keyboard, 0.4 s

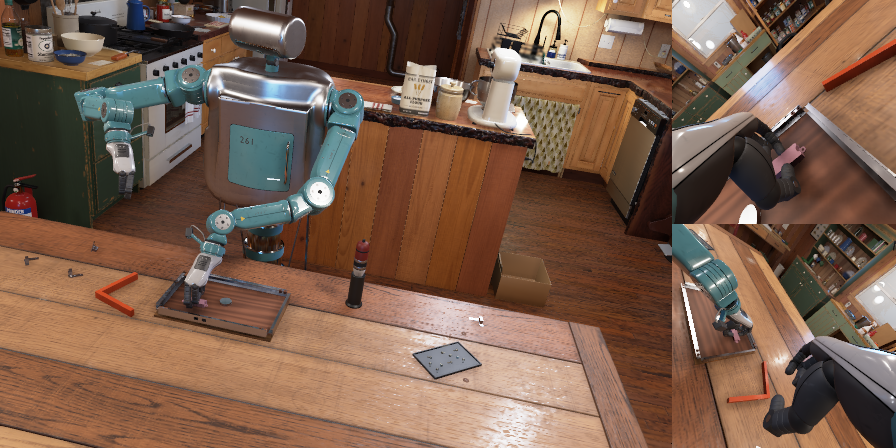R -472 668 1399, -1 100 0, 35 0 -94, 21, tips 16 21 107, 17 72 107, 6 43 74. L -263 895 1269, -5 100 0, 18 1 98, 7, tips 17 -31 106, 18 -62 108, 6 -45 63. Base. Camera 911, 5 44 90, 99 -12 0

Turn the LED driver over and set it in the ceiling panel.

L> x7 index 0 0 1
